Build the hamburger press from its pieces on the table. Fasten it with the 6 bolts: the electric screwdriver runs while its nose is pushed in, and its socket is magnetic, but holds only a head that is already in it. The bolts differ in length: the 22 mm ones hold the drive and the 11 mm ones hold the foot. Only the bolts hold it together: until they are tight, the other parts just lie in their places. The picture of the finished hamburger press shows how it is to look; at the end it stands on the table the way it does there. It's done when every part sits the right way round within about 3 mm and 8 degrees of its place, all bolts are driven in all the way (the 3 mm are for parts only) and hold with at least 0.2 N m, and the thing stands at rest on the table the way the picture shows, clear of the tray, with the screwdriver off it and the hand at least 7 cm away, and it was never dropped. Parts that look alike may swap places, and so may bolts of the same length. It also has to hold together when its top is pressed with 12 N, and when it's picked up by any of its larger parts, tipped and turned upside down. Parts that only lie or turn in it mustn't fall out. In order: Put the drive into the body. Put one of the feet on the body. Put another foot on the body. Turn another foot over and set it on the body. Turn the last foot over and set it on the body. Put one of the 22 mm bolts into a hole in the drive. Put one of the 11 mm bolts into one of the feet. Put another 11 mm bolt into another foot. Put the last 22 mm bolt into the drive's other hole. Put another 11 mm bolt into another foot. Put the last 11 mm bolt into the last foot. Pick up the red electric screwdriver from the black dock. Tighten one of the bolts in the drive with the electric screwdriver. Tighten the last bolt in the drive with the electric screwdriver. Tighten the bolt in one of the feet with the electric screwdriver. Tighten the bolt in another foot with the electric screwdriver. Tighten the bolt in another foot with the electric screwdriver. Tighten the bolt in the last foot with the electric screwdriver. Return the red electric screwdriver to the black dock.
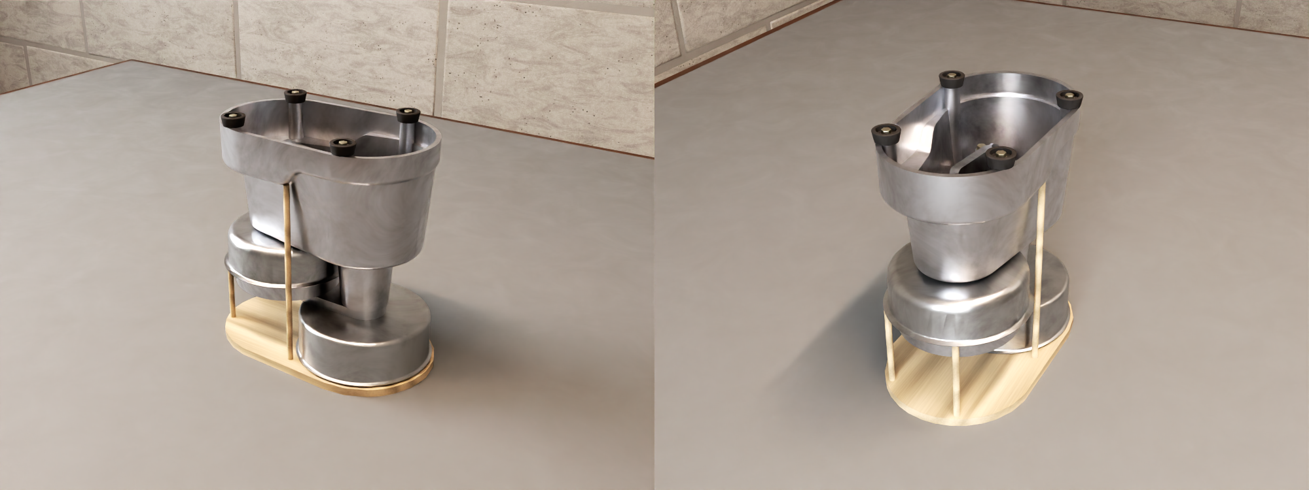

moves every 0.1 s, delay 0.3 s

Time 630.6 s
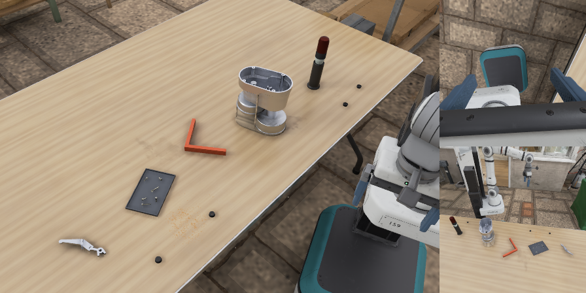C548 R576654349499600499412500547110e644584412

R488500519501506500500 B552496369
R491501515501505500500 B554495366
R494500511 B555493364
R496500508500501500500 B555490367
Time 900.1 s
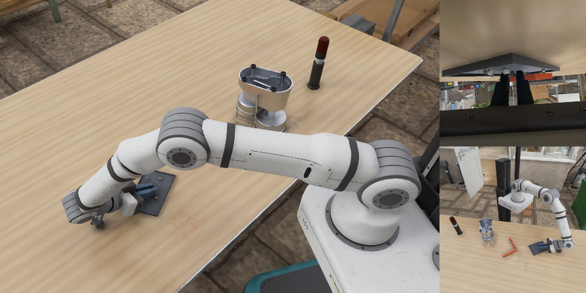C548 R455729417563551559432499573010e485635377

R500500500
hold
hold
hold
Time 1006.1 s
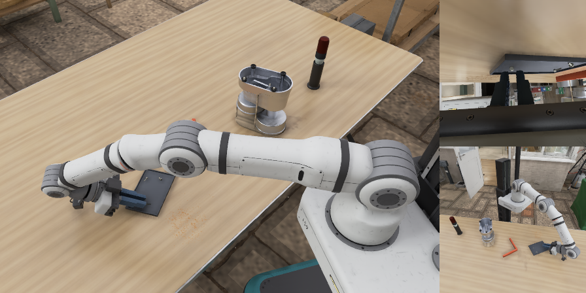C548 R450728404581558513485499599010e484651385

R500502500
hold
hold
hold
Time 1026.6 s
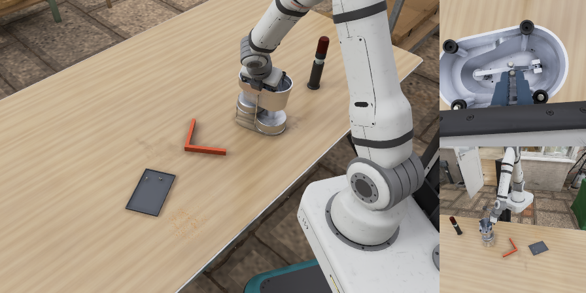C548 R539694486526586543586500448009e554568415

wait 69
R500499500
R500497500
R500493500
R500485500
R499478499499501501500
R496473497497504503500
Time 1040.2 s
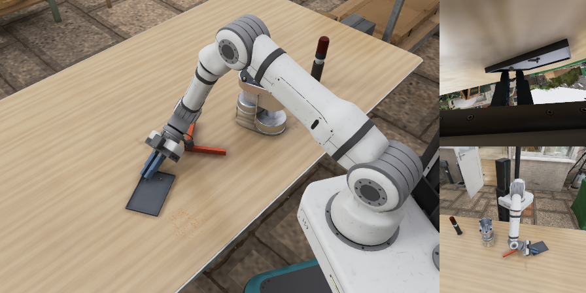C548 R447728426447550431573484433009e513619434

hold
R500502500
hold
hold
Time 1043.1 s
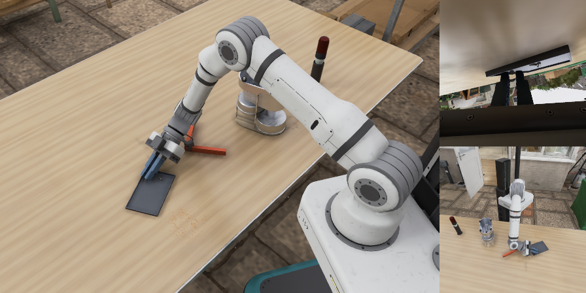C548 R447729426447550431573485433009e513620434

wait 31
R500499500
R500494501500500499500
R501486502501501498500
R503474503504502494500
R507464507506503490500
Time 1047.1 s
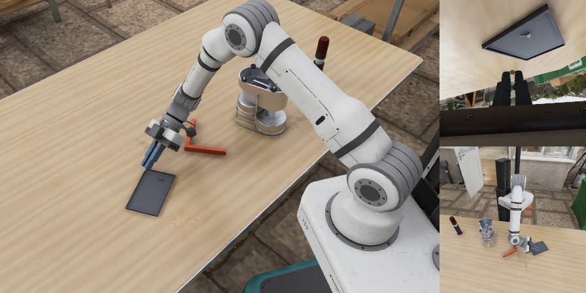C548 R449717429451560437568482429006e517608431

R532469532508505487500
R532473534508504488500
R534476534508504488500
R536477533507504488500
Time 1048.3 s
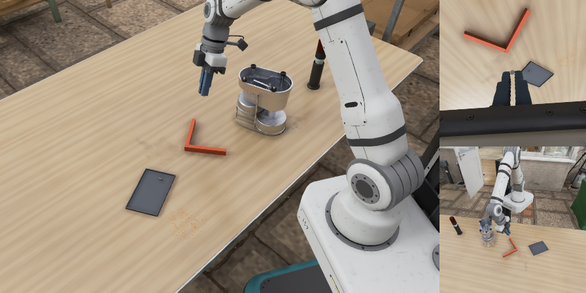C548 R492683469482594473542482411006e546576422

R540492539508504487500
R541493538509505485500
R540497538511506483500
R536502535512507482500
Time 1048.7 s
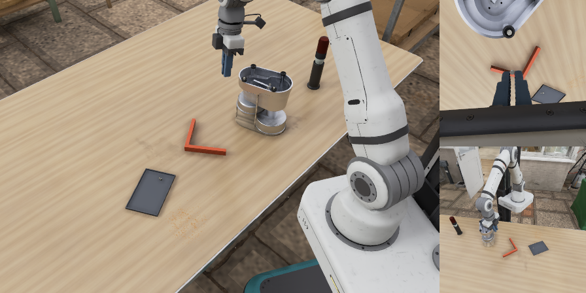C548 R508678486496599484533486407006e551575425

R527509528512507481500
R518514519511505483500
R508515510507503489500
R503512504
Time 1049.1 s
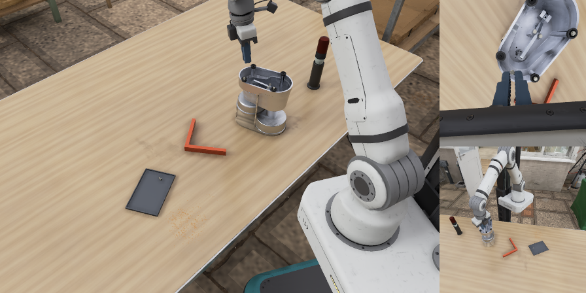C548 R523677499516599497523493403006e552577428

hold
R500502500501500499500
hold
hold
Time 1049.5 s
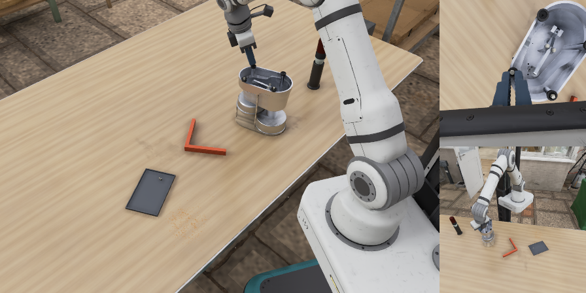C548 R527682505531595506517500402006e549581431

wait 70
R500501500
R499502499
R499502499
R499502499
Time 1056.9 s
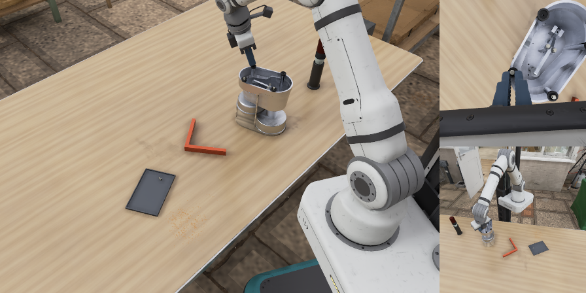C548 R527682505532594506517501402006e548581431

R499502500
R499502500
R499502500
hold
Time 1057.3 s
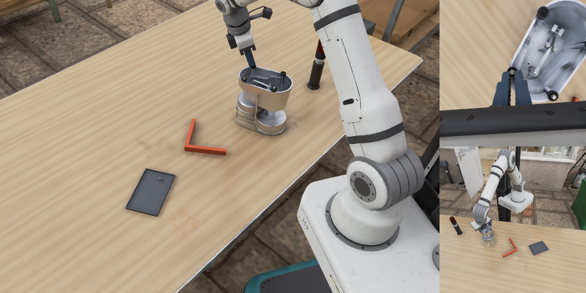C548 R527683504532594506517501402006e548581431

hold
hold
hold
hold
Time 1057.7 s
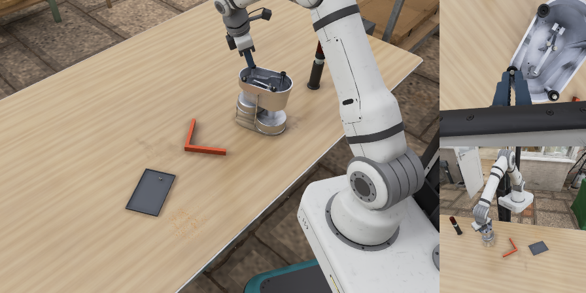C548 R527684504532594506517501402006e548582431

hold
hold
hold
hold
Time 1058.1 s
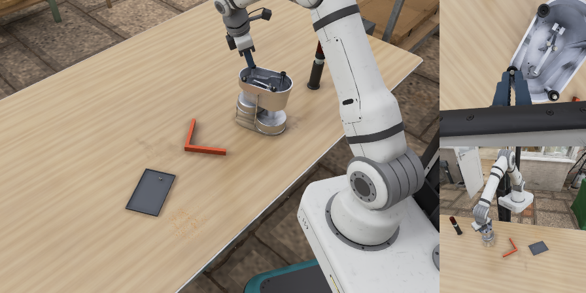C548 R527684504532594506517501402006e548582431

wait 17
R500501500
hold
R500501500
R500501500
hold
hold
hold
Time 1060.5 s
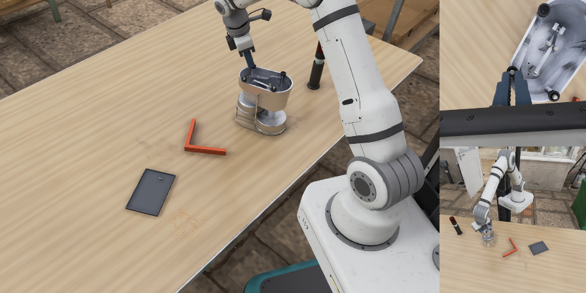C548 R527684504532594506517501402006e548582431

hold
R500500500
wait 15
R500500500499500500504
hold
hold
hold
hold
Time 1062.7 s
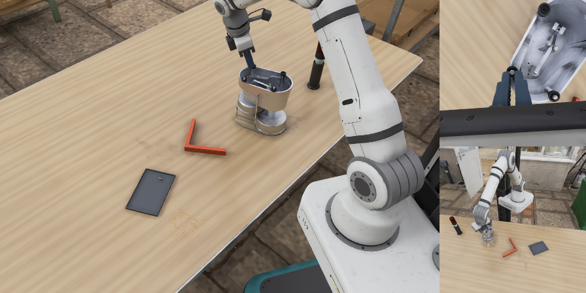C548 R527685504532594506517500402006e548582432

hold
hold
hold
hold
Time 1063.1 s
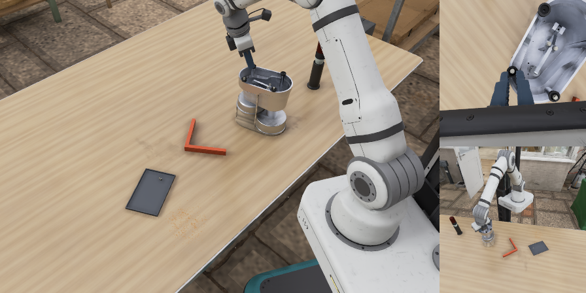C548 R527685504532595506517500402010e548582432

hold
hold
hold
hold
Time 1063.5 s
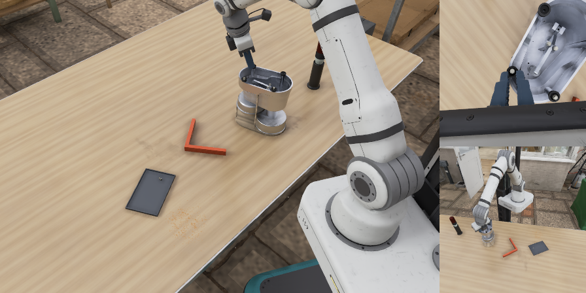C548 R527685504532594506517500402010e548582432

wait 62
R500498500
R500496500
R500491500501501501500
R500485500502502503500
R499481498504505508500
R495482494507509514500
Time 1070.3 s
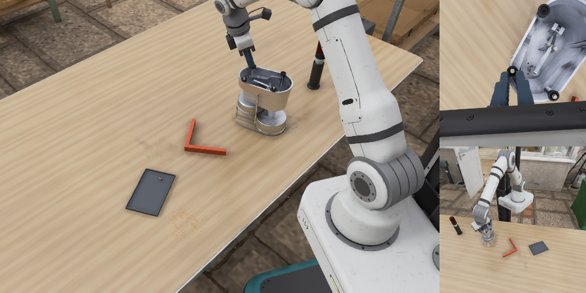C548 R527684504532595506517500401010e548582432

R489487488510512520500
R482491482511514523500
R475495475510515524500
R469499468508514523500
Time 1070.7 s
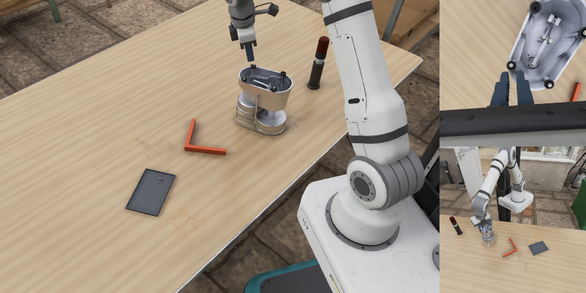C548 R525677503518598511507510401010e552576426

R466503463507512521500
R464506461505511519500
R463509459504510517500
R464512459503508515500
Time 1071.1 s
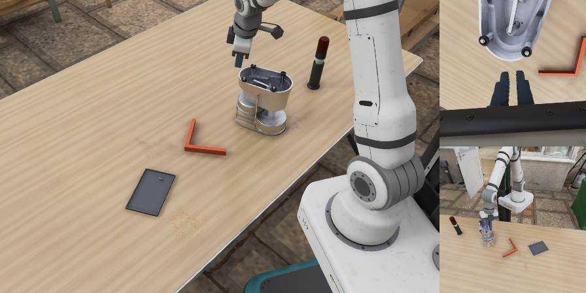C548 R516675493492597522484521404010e559566413

R464514460502507513500
R464515461502506512500
R466515464501505510500
R472514469501504508500
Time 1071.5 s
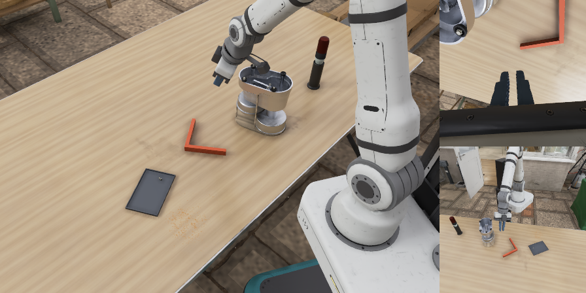C548 R499679474470590532463520409010e558562403

R475513473501503506500
R473514471501503507500
R469517467502504508500
R466521464502505508500
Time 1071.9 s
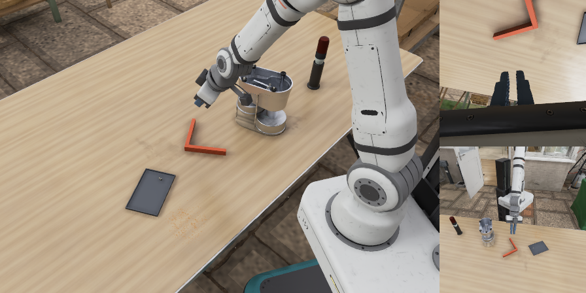C548 R486686460461584537454517413010e552563400

R467524464503505508500
R470527465504505508500
R472530467505506508500
R475534471506508508500
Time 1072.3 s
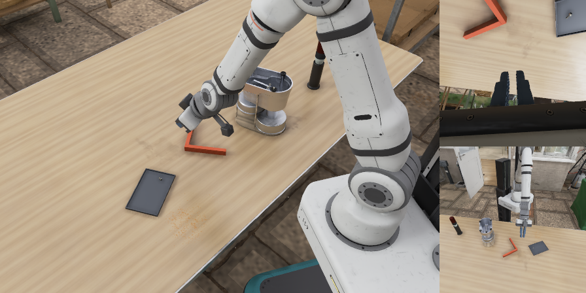C548 R473694446454578542446513417010e541566398

R477537475508509508500
R482539480509509508500
R489540486509509507500
R495534492508508505500
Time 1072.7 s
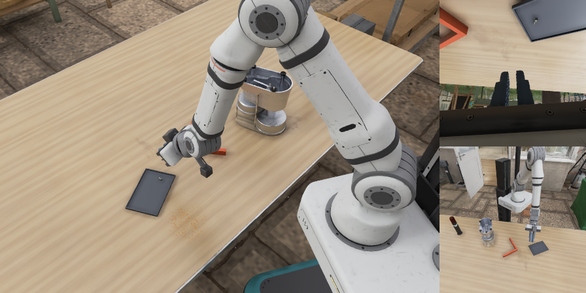C548 R461708432451569553436513424010e522577393

R499523497505504503500
R500511499
R501504500
R500500500500500500500
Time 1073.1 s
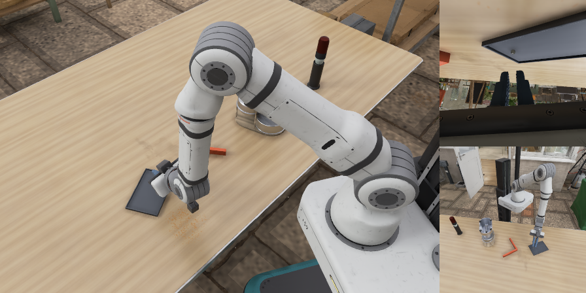C548 R457722427452558566427515433010e502596386

hold
hold
hold
hold
hold
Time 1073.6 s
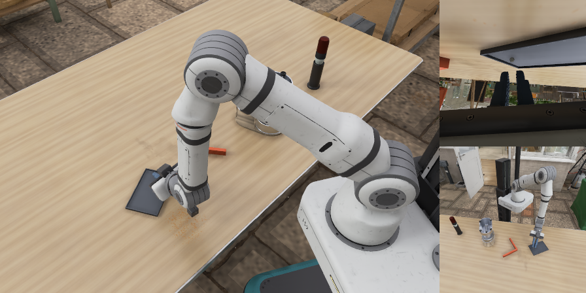C548 R457725427452556567426515434010e500600385

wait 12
R501501500500501500500
R501503500
R501504500500501500500
R501505500500501500500
R501506500500501500500
R501506500500501500500
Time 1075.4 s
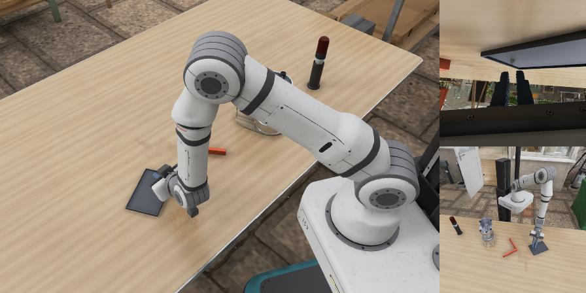C548 R457725427452557567426515435010e499600385

R500505500
R500503500
R500503500
hold
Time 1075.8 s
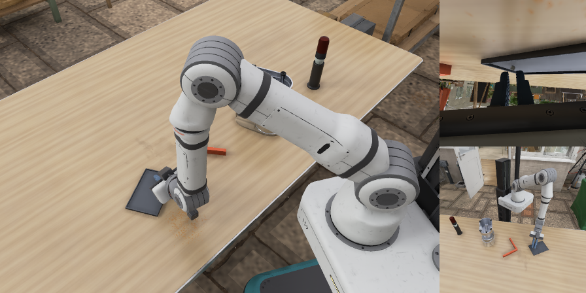C548 R458728427453557568425515436010e498602385

R500502500
R500502500
hold
hold
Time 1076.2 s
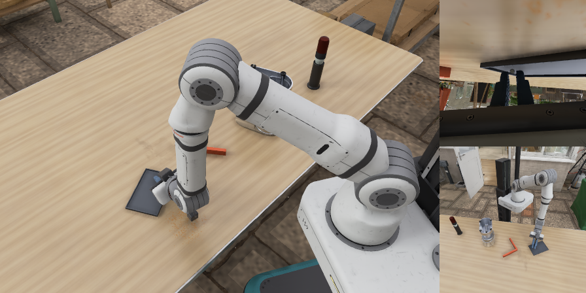C548 R458729427454556568425515436010e497604385

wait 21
R500500500
hold
R500500500500500500497
hold
hold
hold
hold
hold
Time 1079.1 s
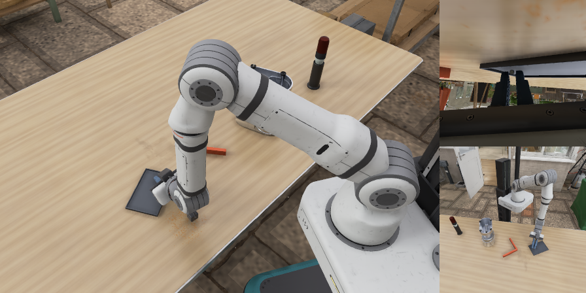C548 R457729427453556568425515436007e497604385

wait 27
R501496501
R501491501499499499500
R503480503497496497500
R505469505495493495500
R513462510494490493500
R520460515493488491500
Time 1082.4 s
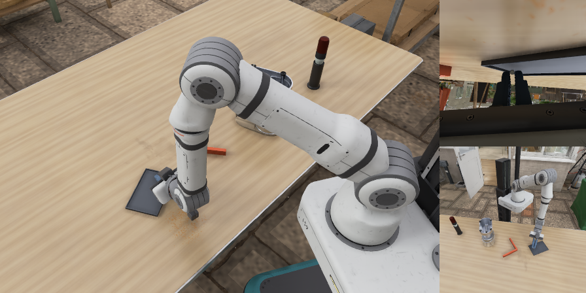C548 R458728427453557568425515436006e498602385

R526461520494488490500
R530464523495489490500
R532468524496491491500
R534472525497492491500
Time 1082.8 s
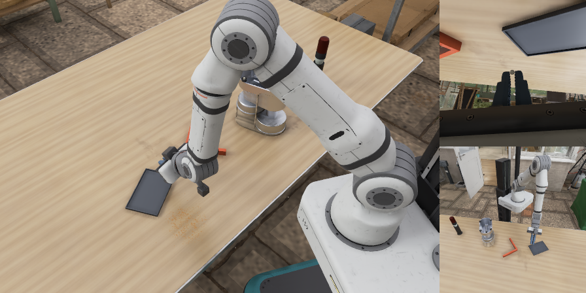C548 R463713431451567556436517425006e514584391

R536475526498493492500
R537477527499494492500
R539479528500494491500
R540479528500495491500
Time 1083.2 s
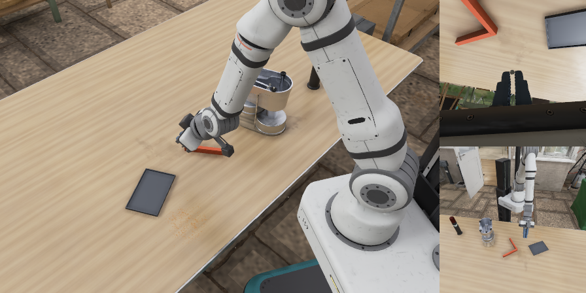C548 R476699441454576545450520416006e536569397

R541480529500495491500
R540482530500495490500
R541484530500495489500
R541486530501495489500
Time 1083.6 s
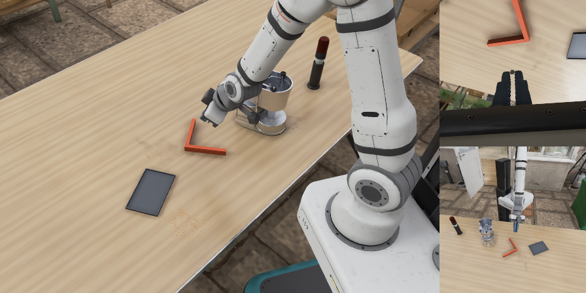C548 R491691452459581541460525412006e552562398

R543487531500494488500
R544488532500494486500
R543489532499493485500
R542491531498492483500
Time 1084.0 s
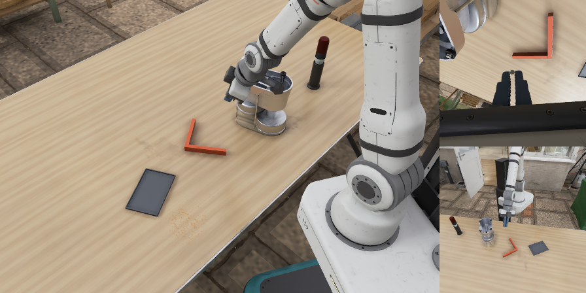C548 R510682465470587538472531409006e563559397

R540494531497490481500
R538496531496488479500
R535499528494486478500
R531501525492485477500
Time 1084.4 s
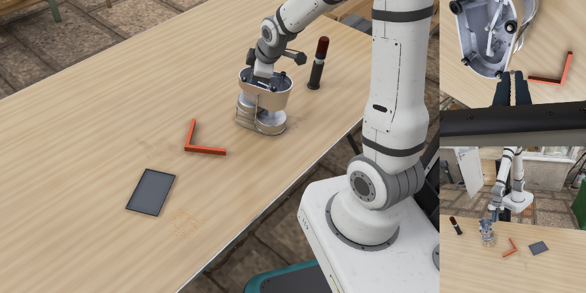C548 R529677478486593534490533406006e568558399

R523504520491484476500
R516506515491484477500
R509509509492486480500
R504512505493488483500
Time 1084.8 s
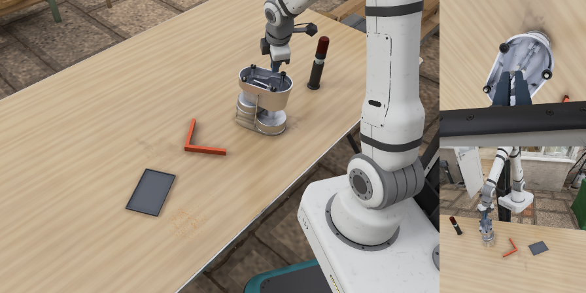C548 R544676490510596526518524405006e567562408

R501512502495492489500
R500509500497496495500
R500505499
R500502500
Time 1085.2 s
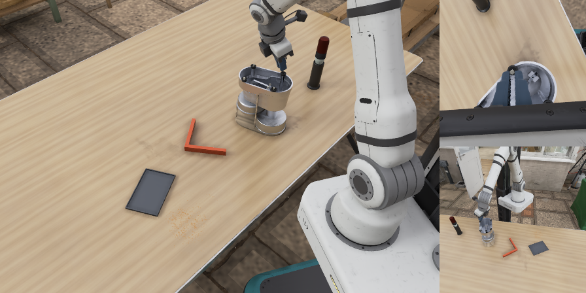C548 R549680495533592519542503409006e561568418

hold
R500500500
hold
hold
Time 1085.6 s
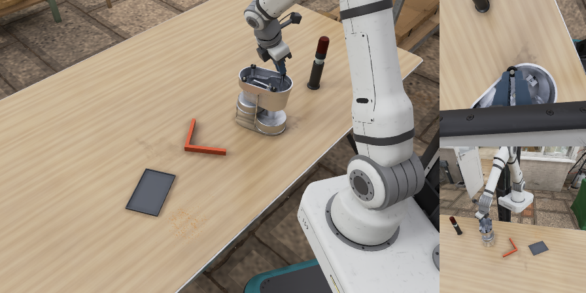C548 R550682495537591518545499411006e559570420

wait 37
R500501500
R500503500
R500504500
R500503500
R500502500
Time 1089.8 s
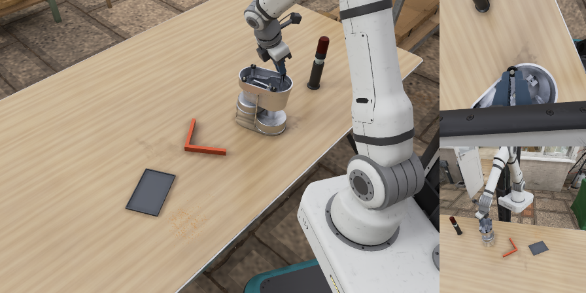C548 R550683495537591518545499411006e559570420

hold
hold
R500500500
hold
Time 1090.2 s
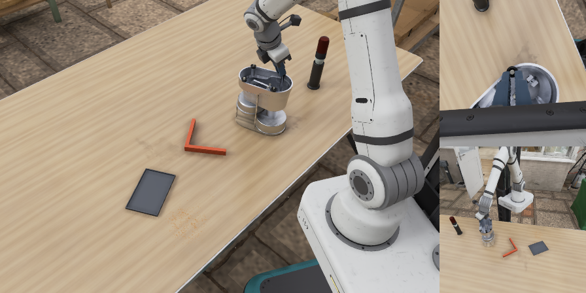C548 R550684495537591518545499411006e559570421

hold
hold
R500500500
hold
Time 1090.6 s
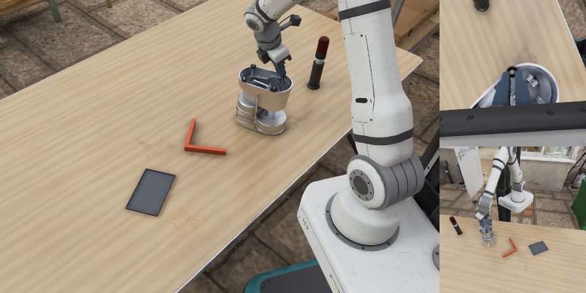C548 R550684495537591518545499411006e559570421

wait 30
R500501500
hold
R500501499
hold
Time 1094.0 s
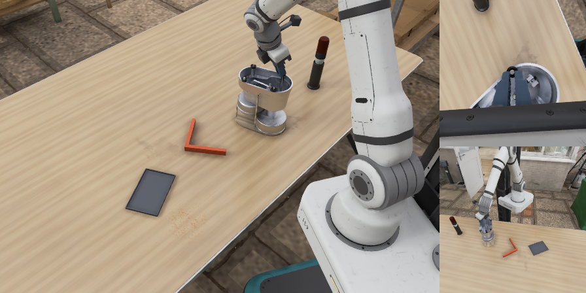C548 R550684495537591518545499411006e559570421

hold
hold
hold
hold
